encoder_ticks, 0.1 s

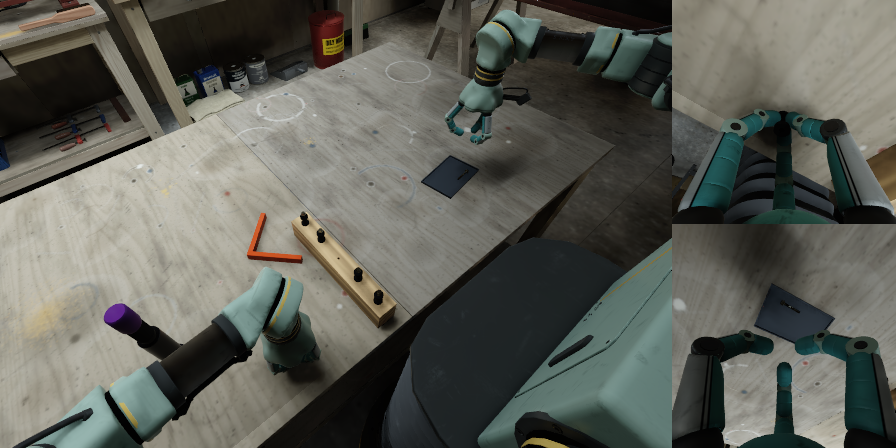R joints 79 61 -80 86 -130 108 74, 511 -432 127, 0 0 -100, -10 100 0, 28, tips 0 -21 133, 19 11 132, -19 11 132. L joints 72 50 -98 126 -142 95 31, 364 214 21, 0 0 -100, 94 -35 0, 7, tips 0 10 146, 11 -6 147, -9 -5 146. Torso joints 344. Base. Camera 151 245 661, 51 -35 -78, -61 -79 -5
2941,2739,1136,3026,565,3282,2895,28,0,-21,133,19,11,132,-19,11,132,2862,2613,928,3485,430,3128,2398,7,0,10,146,11,-6,147,-9,-5,146,344,0,0,2048

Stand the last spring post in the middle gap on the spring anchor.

2941,2739,1136,3026,565,3282,2895,28,0,-21,133,19,11,132,-19,11,132,2867,2614,929,3488,433,3132,2396,0,0,6,144,4,-2,143,-3,-3,144,344,0,0,2048
